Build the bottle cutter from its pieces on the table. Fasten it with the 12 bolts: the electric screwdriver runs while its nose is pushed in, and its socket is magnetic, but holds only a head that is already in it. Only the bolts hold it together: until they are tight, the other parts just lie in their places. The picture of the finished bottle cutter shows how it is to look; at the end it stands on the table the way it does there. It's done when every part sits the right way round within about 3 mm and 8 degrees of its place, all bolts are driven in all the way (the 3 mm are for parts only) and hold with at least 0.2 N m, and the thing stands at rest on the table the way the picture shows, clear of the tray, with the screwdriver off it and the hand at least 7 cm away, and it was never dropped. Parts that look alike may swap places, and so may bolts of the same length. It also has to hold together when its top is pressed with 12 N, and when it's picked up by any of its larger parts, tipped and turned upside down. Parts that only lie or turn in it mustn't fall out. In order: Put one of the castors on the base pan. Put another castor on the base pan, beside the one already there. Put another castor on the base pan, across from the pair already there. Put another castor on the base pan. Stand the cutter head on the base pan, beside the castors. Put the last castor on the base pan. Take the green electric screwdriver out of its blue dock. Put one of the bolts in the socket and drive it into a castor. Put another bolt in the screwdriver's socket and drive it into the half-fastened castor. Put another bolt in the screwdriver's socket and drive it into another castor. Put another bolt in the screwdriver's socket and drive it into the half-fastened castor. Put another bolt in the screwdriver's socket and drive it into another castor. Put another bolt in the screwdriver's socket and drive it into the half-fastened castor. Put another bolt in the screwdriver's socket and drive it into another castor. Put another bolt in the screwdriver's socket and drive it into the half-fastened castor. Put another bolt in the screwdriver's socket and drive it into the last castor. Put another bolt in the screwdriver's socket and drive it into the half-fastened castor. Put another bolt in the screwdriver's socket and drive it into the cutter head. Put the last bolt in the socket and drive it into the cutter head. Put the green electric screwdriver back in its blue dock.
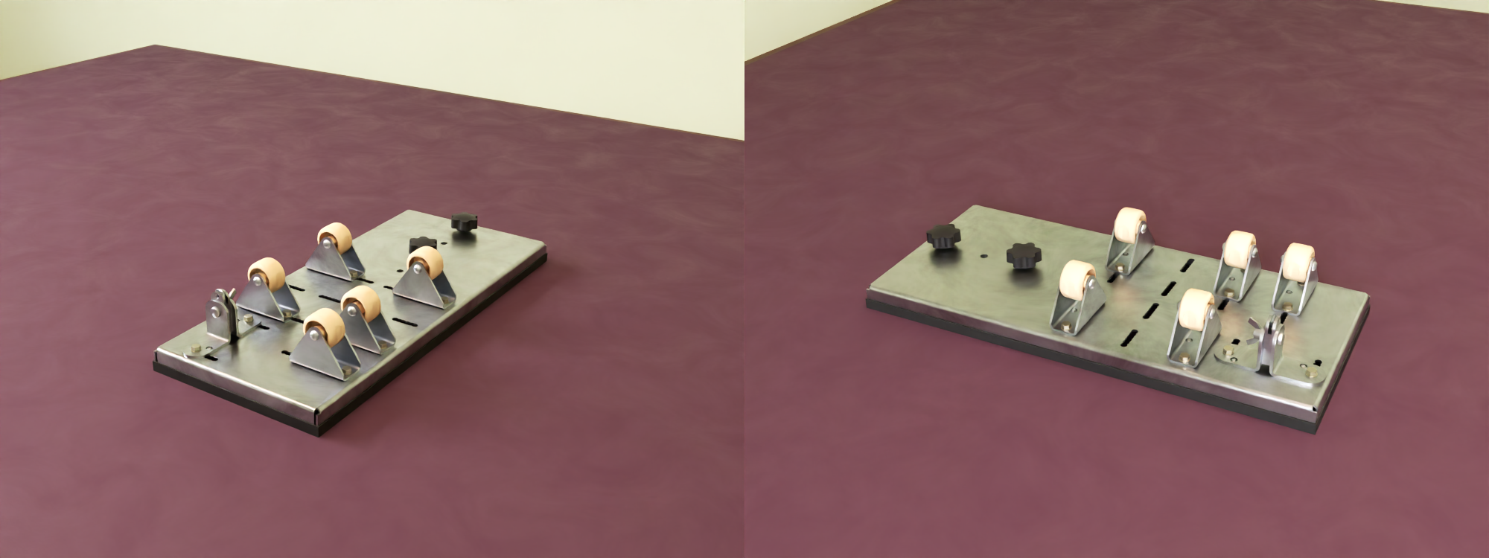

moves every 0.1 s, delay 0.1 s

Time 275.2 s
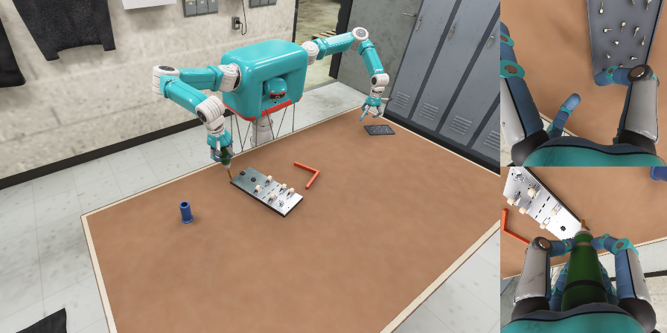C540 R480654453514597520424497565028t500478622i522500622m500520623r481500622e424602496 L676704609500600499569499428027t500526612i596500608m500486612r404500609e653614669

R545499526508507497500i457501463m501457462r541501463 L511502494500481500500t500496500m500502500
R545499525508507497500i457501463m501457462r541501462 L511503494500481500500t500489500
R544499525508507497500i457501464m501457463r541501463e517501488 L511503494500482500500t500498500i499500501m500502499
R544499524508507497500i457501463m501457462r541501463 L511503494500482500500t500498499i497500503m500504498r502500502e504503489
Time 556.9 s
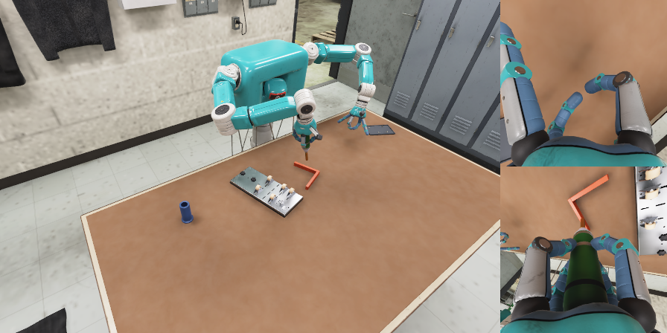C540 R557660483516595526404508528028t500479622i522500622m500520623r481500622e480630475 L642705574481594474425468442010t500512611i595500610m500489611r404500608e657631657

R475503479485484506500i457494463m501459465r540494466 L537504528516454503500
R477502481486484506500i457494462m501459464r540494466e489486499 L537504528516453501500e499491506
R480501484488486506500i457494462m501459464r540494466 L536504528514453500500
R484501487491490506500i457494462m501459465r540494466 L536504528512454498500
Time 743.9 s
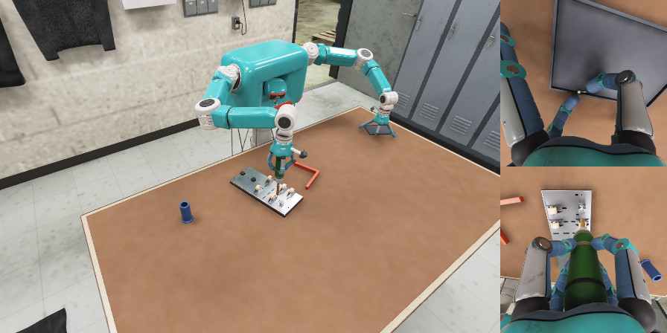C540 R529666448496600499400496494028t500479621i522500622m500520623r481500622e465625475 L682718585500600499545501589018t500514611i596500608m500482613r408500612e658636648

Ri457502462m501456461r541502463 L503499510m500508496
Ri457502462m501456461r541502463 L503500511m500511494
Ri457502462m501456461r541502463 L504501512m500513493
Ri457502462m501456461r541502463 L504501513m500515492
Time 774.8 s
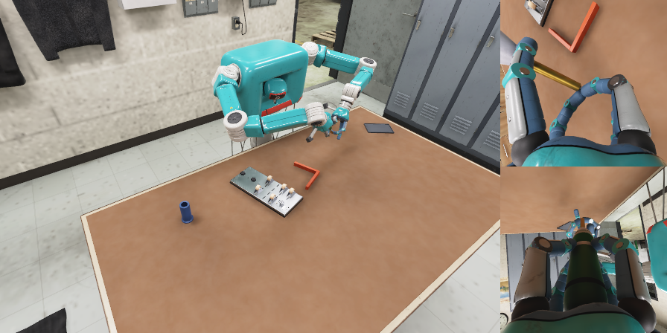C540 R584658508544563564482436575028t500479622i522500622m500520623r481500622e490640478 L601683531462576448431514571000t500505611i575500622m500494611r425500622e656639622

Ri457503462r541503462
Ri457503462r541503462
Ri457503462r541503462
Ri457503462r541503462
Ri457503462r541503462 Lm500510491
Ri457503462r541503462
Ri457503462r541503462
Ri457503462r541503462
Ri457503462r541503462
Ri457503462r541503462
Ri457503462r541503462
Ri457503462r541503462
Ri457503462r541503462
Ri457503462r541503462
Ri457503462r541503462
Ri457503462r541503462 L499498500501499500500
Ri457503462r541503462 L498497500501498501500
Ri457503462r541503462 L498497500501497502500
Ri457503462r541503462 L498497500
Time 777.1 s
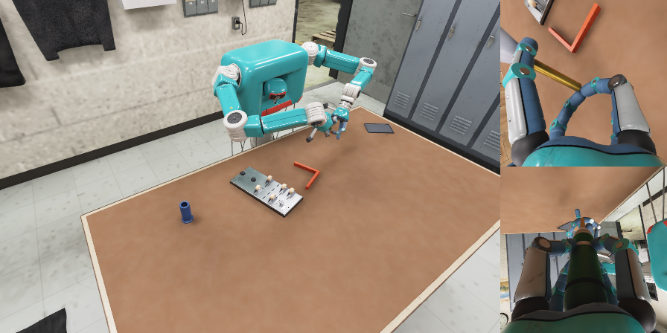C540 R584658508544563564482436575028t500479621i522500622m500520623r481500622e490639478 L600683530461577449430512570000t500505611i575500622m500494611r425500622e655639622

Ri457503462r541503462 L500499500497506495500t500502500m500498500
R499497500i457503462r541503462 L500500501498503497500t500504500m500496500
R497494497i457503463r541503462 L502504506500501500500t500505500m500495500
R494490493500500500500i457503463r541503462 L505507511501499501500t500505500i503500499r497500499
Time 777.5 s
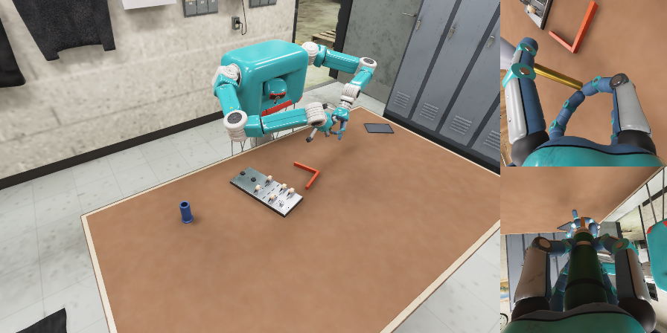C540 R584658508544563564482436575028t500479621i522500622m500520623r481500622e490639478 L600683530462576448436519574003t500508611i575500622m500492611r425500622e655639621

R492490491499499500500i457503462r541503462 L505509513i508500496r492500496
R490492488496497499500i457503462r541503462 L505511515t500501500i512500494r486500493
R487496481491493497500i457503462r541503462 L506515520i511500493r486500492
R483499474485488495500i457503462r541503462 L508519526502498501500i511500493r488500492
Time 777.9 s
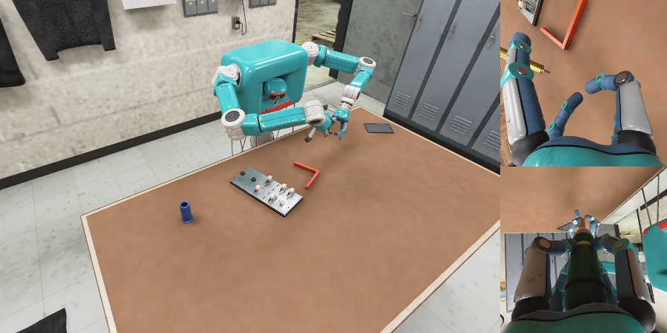C540 R580655503543565563478440577028t500479622i522500622m500520623r481500622e488637477 L603688536462577448435517574010t500512611i584500618m500489611r415500617e656640627

R478501468480483494500i457503462r541503462 L511518529504496501500i510500493
R474501463477479493500i457503462r541503462 L516514530506494501500i508500494r494500495
R473502460476477494500i457503462r541503462 L522506529510492500500
R473503461476475495500i457503462r541503462 L527498526514490498500r497500497
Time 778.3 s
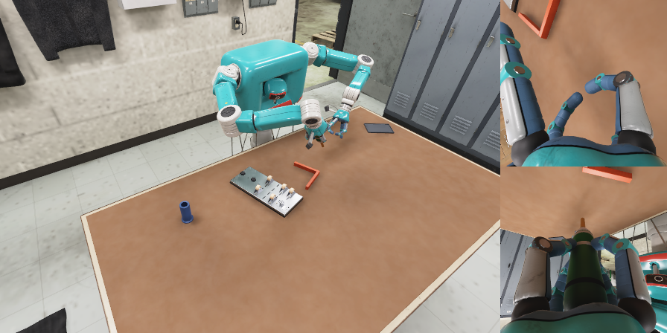C540 R570657487534579551452468582028t500479622i522500622m500520623r481500622e485633476 L609696549464580451429511570010t500512611i595500610m500489611r407500611e657641638

R473503461477474497500i457503462r541503462 L531492524516489497500r498500498
R472503460478473498500i457503462r541503462 L534488523517487496500
R472502461480472499500i457503462r541503462 L535486522517487495500
R472502461481472501500i457503462r541503462 L534487523517487494500e501477504
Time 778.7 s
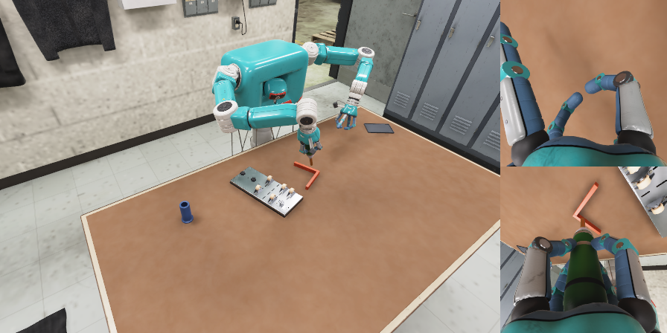C540 R558659469520592533422495563028t500479622i522500622m500520623r481500622e482628475 L623693559476591466418499557010t500512611i596500609m500489611r404500609e659633644

R473503460482471503500i457503462r541503462 L535487524517486494500
R474502460482470504500i457503462r541503462 L534487523516485493500
R475502463484471505500i457503462r541503462 L531488522514487493500
R476502465486473506500i457503462r541503462 L527489519512489493500
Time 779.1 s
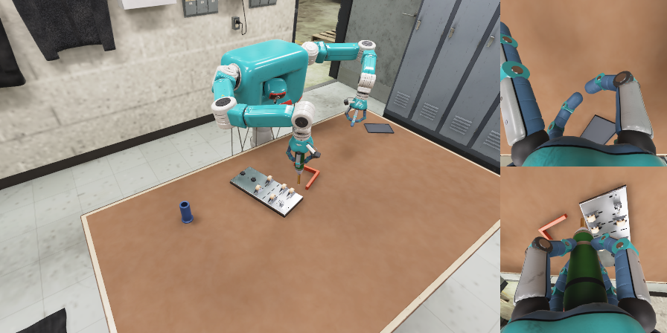C540 R547662452505599513403502524028t500479622i522500622m500520623r481500622e480623475 L639688569490598486408496539010t500512611i596500609m500489611r404500609e659624647

R480501472490477505500i457503462r541503462 L521491515509491494500
R486502481493484504500i457503462r541503462 L515494511507493496500
R493504490496491502500i457503462r541503462 L510495508505495497500
R498505497498497501500i457503463r541503462 L506496505503497498500
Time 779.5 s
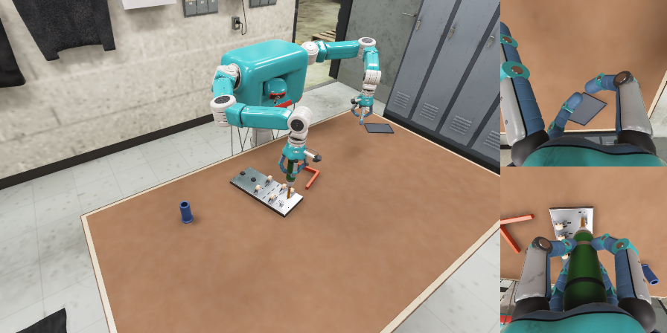C540 R539664440496600500400496495028t500479622i522500622m500520623r481500622e479621475 L648685575498600498403498526010t500512611i596500609m500489611r404500609e659620647

R499504500i457503462r541503462 L503497503
R500502502i457503462r541503462 L502498502501499499500
Ri457503462r541503462
Ri457503462r541503462
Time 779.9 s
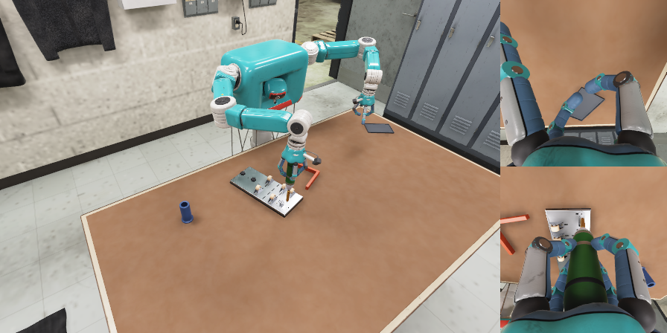C540 R539666440495600499400495494028t500479622i522500622m500520623r481500622e479622475 L649685576500600501403500524010t500512611i596500609m500489611r404500609e659620647

Ri457503462r541503462
Ri457503462r541503462
Ri457503462r541503462
Ri457503462r541503462
R499497501i457503463r541503462
Ri457503463r541503462
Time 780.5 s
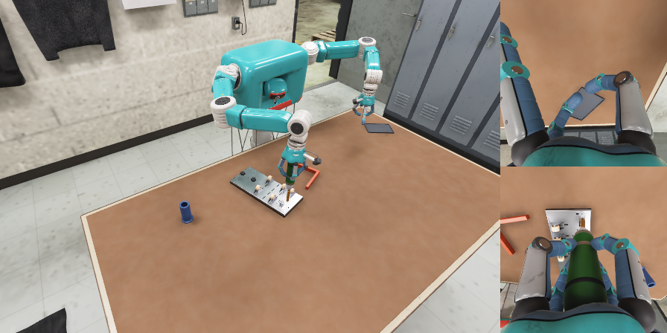C540 R539666440495600499400495494028t500479622i522500622m500520623r481500622e479623475 L649685576500600501403500524010t500512611i596500609m500489611r404500609e659620647

Ri457503462r541503462
Ri457503462r541503462
Ri457503462r541503462
Ri457503463r541503462
Ri457503463r541503462
Ri457503462r541503462
Ri457503462r541503462
R500499501i457503462r541503462
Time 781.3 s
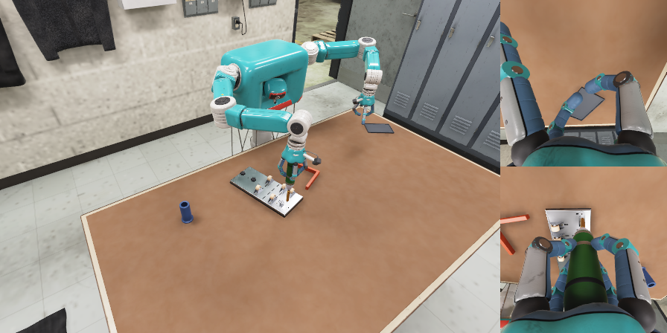C540 R539666440496600499400495494028t500479622i522500622m500520623r481500622e479623475 L649685576500600501403500524010t500512611i596500609m500489611r404500609e659620647

R500505501i457503463r541503462
R501511501i457503463r541503462
R500513501i457503463r541503462
R499511501i457503462r541503462
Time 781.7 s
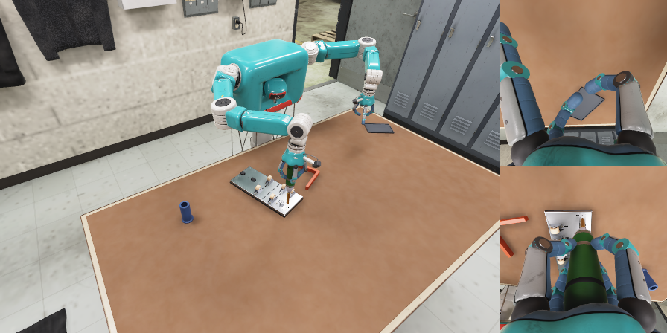C540 R539670440496600499400496494028t500479622i522500622m500520623r481500622e479624475 L649685576500600501403500524010t500512611i596500609m500489611r404500609e659620647

R499508501i457503462r541503462
R500505501i457503462r541503462
R500503501i457503463r541503462
R499501501i457503463r541503462
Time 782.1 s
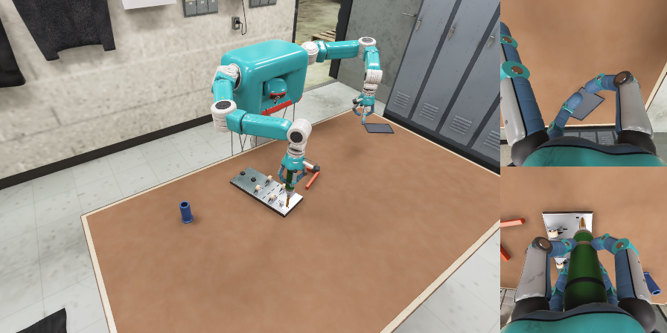C540 R539675440495600499400495494028t500479622i522500622m500520623r481500622e479626475 L649685576500600501403500524010t500512611i596500609m500489611r404500609e659620647

R499500501i457503463r541503462
R499499501i457503462r541503462
Ri457503462r541503462
R500499500i457503463r541503462
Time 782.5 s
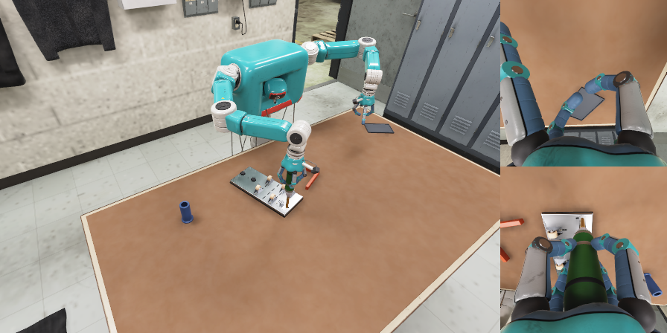C540 R539676440495600499400495494028t500479622i522500622m500520623r481500622e478627475 L649685576500600501403500524010t500512611i596500609m500489611r404500609e659620647

R500500500i457503463r541503462
R499500501i457503463r541503462
Ri457503462r541503462
Ri457503462r541503462
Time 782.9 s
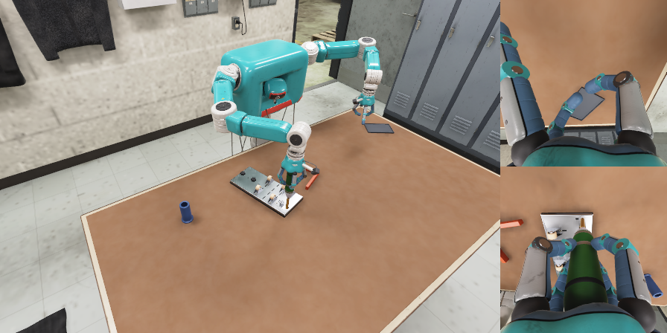C540 R539677440495600499400495494028t500479622i522500622m500520623r481500622e479628475 L649685576500600501403500524010t500512611i596500609m500489611r404500609e659620647

Ri457503463r541503462
Ri457503463r541503462
Ri457503463r541503462
R500498501i457503463r541503462
R500501501i457503462r541503462
R499504501i457503462r541503462
R499505501i457503463r541503462
R499506501i457503463r541503462
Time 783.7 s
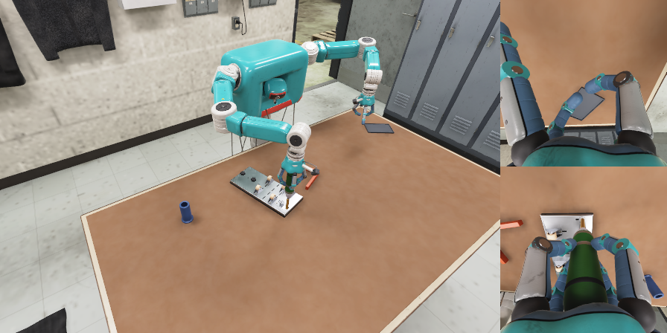C540 R539678440496600499400496494028t500479621i522500622m500520623r481500622e479628475 L649685576500600501403500524010t500512611i596500609m500489611r404500609e659620647

R499505501i457503462r541503462
R499505501i457503462r541503462
Ri457503462r541503462
R498505501i457503463r541503463
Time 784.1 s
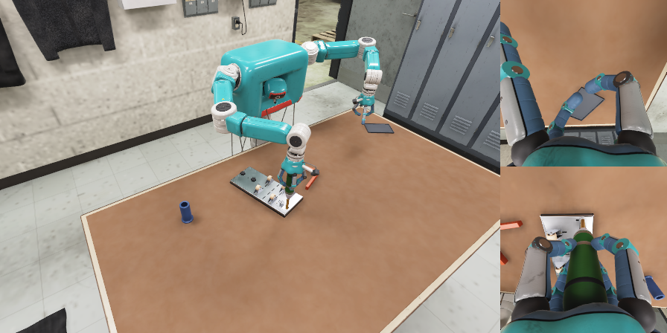C540 R539679440496600499400496494028t500479621i522500622m500520623r481500622e479629475 L649685576500600501403500524010t500512611i596500609m500489611r404500609e659620647

R498505500i457503463r541503463
R499506500i457503463r541503463
Ri457503463r541503463
Ri457503463m500456461r541503463
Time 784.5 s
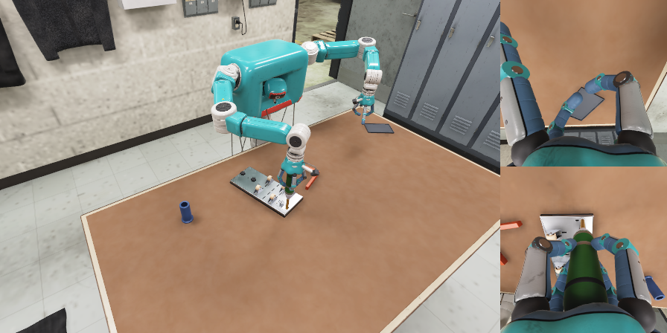C540 R539679440496600499400496494028t500479621i522500622m500520623r481500622e479629475 L649685576500600501403500524010t500512611i596500609m500489611r404500609e659620647

R498506501i457503463r541503463
Ri457503463r541503463
Ri457503463r541503463
Ri457503463r541503463
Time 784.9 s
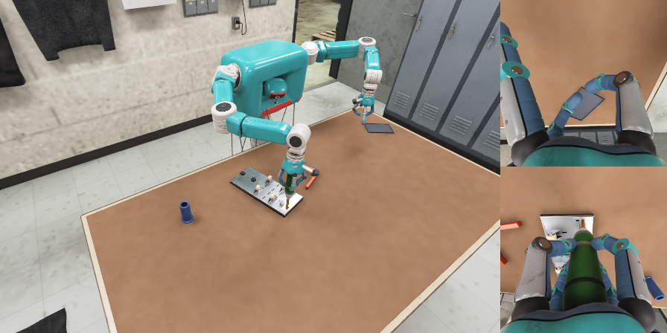C540 R539679440496600499400496494028t500479621i522500622m500520623r481500622e479629475 L649685576500600501403500524010t500512611i596500609m500489611r404500609e659620647

R498507500i457503463r541503463
Ri457503463r541503463
Ri457503463r541503463
R499506501i457503463r541503463
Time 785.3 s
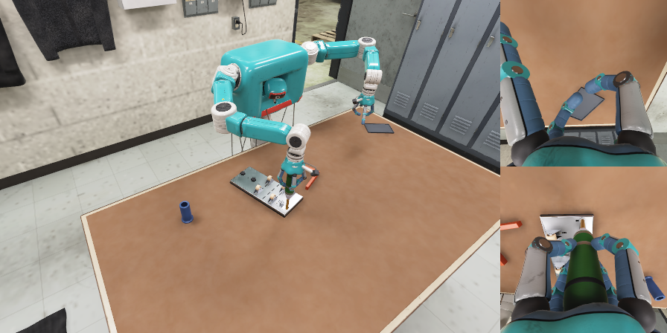C540 R539679440496600499400496494028t500479621i522500622m500520623r481500622e479629475 L649685576500600501403500524010t500512611i596500609m500489611r404500609e659620647

Ri457503463r541503463
Ri457503463r541503463
R498506501i457503463r541503463
Ri457503463r541503463
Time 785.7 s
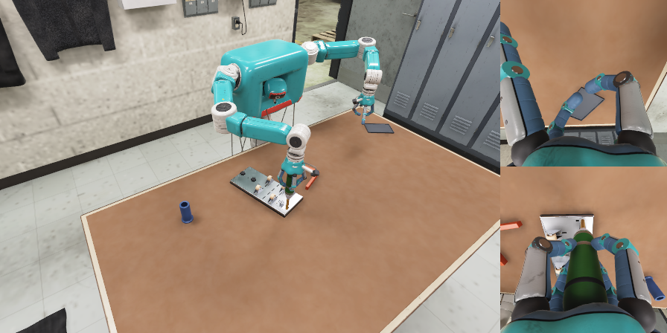C540 R539679440496600499400496494028t500479621i522500622m500520623r481500622e479629475 L649685576500600501403500524010t500512611i596500609m500489611r404500609e659620647

Ri457503463r541503463
R499506500i457503463r541503463
Ri457503463r541503463
R499507501i457503463r541503463
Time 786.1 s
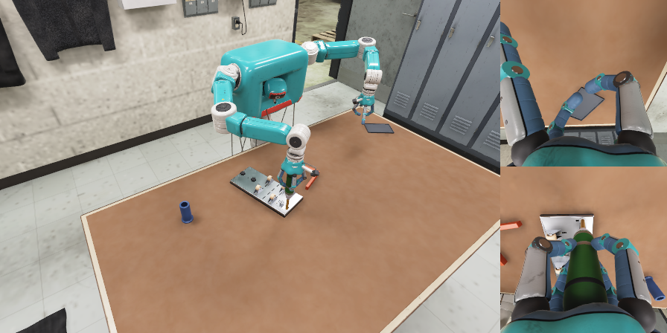C540 R539680440496600499400496494028t500479621i522500622m500520623r481500622e479629475 L649685576500600501403500524010t500512611i596500609m500489611r404500609e659620647

R498506501i457503463r541503463
R498506501i457503463r541503463
Ri457503463r541503463
Ri457503463r541503463
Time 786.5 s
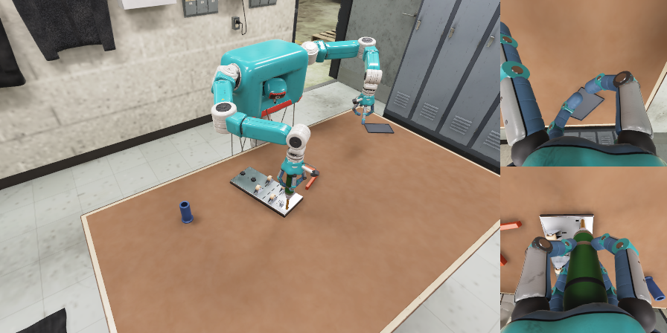C540 R539680440496600499400496494028t500479621i522500622m500520623r481500622e478629475 L649685576500600501403500524010t500512611i596500609m500489611r404500609e659620647

Ri457503463r541503463
R499507501i457503463r541503463
Ri457503463r541503463
Ri457503463r541503463
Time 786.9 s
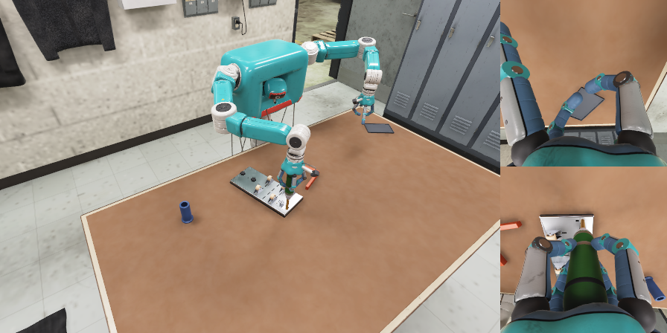C540 R539680440496600499400496494028t500479621i522500622m500520623r481500622e479629475 L649685576500600501403500524010t500512611i596500609m500489611r404500609e659620647

R498506500i457503463r541503463
Ri457503463r541503463
Ri457503463m500457462r541503463
Ri457503463r541503463
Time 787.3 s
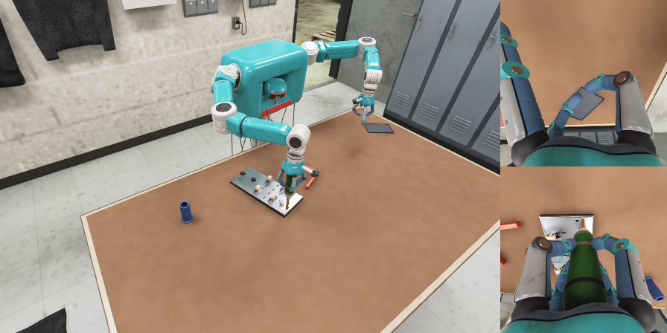C540 R539680440496600499400496493028t500479621i522500622m500520623r481500622e479629475 L649685576500600501403500524010t500512611i596500609m500489611r404500609e659620647

Ri457503463m500456461r541503463
Ri457503463r541503463
Ri457503463r541503463e499499500
Ri457503463r541503463
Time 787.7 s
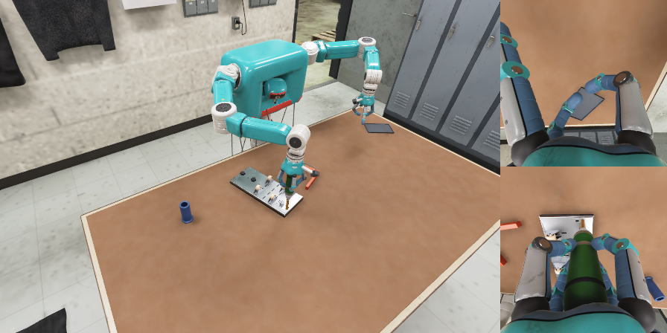C540 R539680440496600499400496494028t500479621i522500622m500520623r481500622e479629475 L649685576500600501403500524010t500512611i596500609m500489611r404500609e659620647

Ri457503463r541503463
Ri457503463r541503463
Ri457503463r541503463
Ri457503463r541503463
Ri457503463r541503463
Ri457503463r541503463
Ri457503463r541503463
Ri457503463r541503463
Ri457503463r541503463
Ri457503463r541503463
Ri457503463r541503463
Ri457503463r541503463
Ri457503463r541503463
Ri457503463r541503463
Ri457503463r541503463
Ri457503463r541503463
Ri457503463r541503463
Ri457503462r541503463
Ri457503463r541503464
Ri457503463r541503464
Ri457503463r541503464
Ri457503462r541503463
Ri457503462r541503463
Ri457503463r541503464
Ri457503463r541503464
Ri457503463r541503464
Ri457503462r541503463
Ri457503462r541503463
R499504501i457503463r541503464
R499495501i457503463r541503464
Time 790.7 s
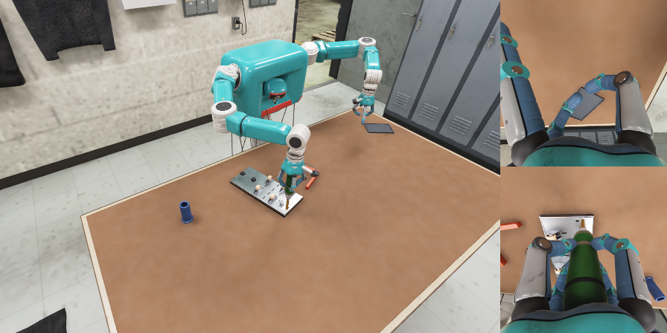C540 R539680440496600499400496494028t500479621i522500622m500520623r481500622e478628475 L649685576500600501403500524010t500512611i596500609m500489611r404500609e659620647

R499484501i457503463r541503464
R499473501i457503463r541503464
R499463501i457503462r541503463
R499459502500501500500i457503462r541503463
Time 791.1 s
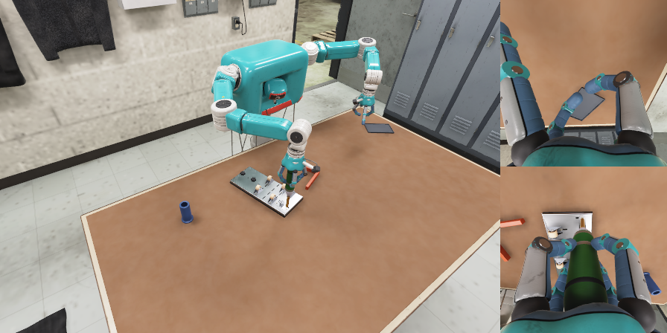C540 R539672440495600499400495494028t500479622i522500622m500520623r481500622e479625475 L649685576500600501403500524010t500512611i596500609m500489611r404500609e659620647

R498460501500504500500i457503462r541503463
R492461500500507500500i457503462r541503463
R482465500500509500500i457503462r541503463
R467477499499510500500i457503462r541503463
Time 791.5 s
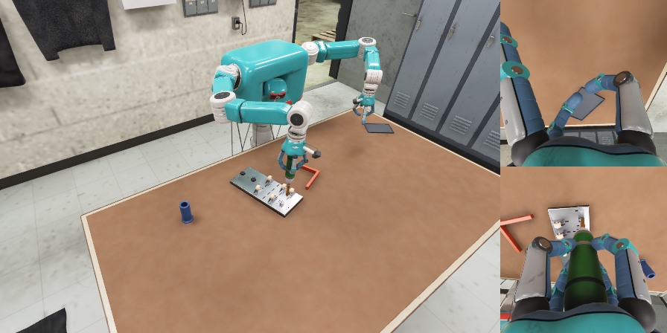C540 R537656439496600500400496501028t500479622i522500622m500520623r481500622e479618475 L649685576500600501403500524010t500512611i596500609m500489611r404500609e659620647

R455490497500510500500i457503462r541503463
R448496496500510500500i457503462r541503463
R447497496500510500500i457503462r541503463
R448498497500510500500i457503462r541503463
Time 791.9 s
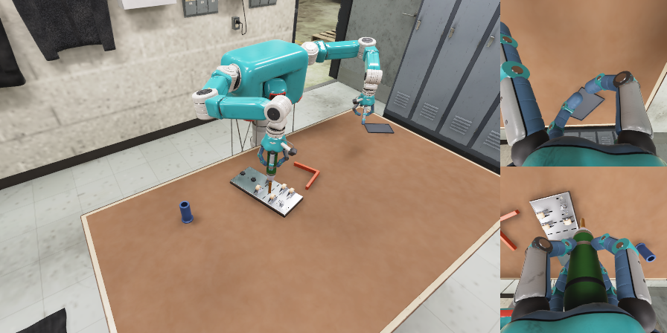C540 R518653438496600500401496517028t500479622i522500622m500520623r481500622e463615476 L649685576500600501403500524010t500512611i596500609m500489611r404500609e659620647

R448498496500510500500i457503462r541503463
R447498496500510500500i457503462r541503463
R447497496500510500500i457503462r541503463
R447497497500510500500i457503462r541503463
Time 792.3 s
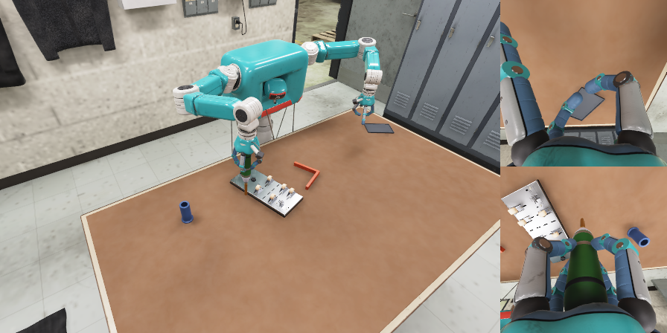C540 R495653436496600500405496531028t500479622i522500622m500520623r481500622e445613481 L649685576500600501403500524010t500512611i596500609m500489611r404500609e659620647

R447497497500510500500i457503462r541503463
R448497497500510500500i457503462r541503463
R447497496500510500500i457503462r541503463
R447496495500510500500i457503462r541503463
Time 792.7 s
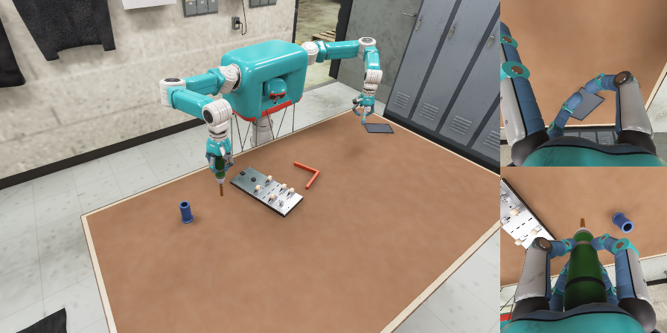C540 R472653434496600501411496545028t500479622i522500622m500520623r481500622e431610488 L649685576500600501403500524010t500512611i596500609m500489611r404500609e659620647

R447496495500510500500i457503462r541503463
R449497496500509500500i457503462r541503463
R451497497500509501500i457503462r541503463
R459497497500508501500i457503462r541503463
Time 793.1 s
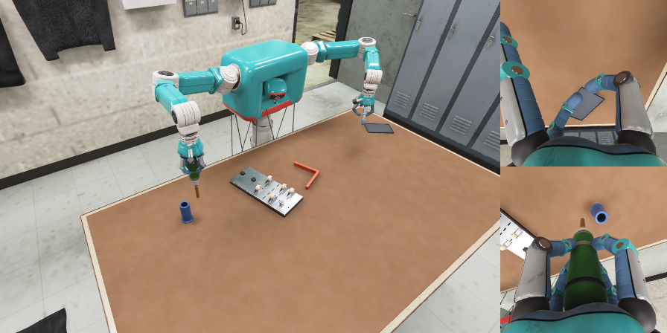C540 R450653432496600502418496558028t500479622i522500622m500520623r481500622e423606496 L649685576500600501403500524010t500512611i596500609m500489611r404500609e659620647

R470498498500506500500i457503462r541503463
R484501499500503500500i457503462r541503463
R493503500i457503462r541503463
R498503500i457503462r541503463
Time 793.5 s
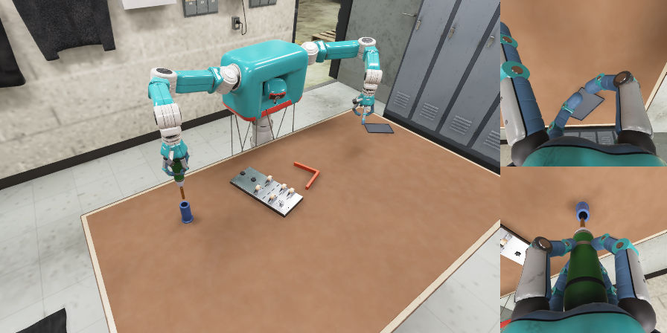C540 R439654431496600502423496563028t500479622i522500622m500520623r481500622e420605498 L649685576500600501403500524010t500512611i596500609m500489611r404500609e659620647

R499501501i457503462r541503463
Ri457503462r541503463
R499497501499501500500i457503462r541503463
Ri457503462r541503463
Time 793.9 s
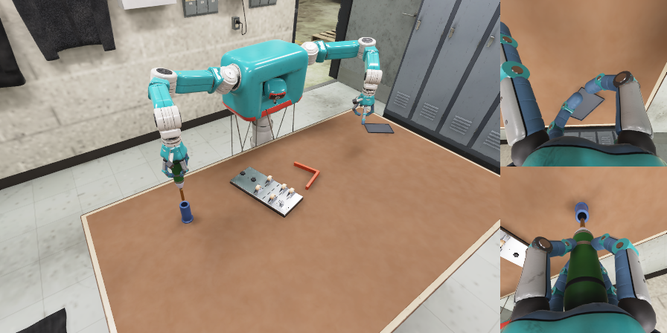C540 R439656431496600502423495563028t500479622i522500622m500520623r481500622e420605498 L649685576500600501403500524010t500512611i596500609m500489611r404500609e659620647

R500497501500500500500i457503462r541503463
Ri457503462r541503463
Ri457503462r541503463
Ri457503462r541503463
Ri457503463m501456461r541503464
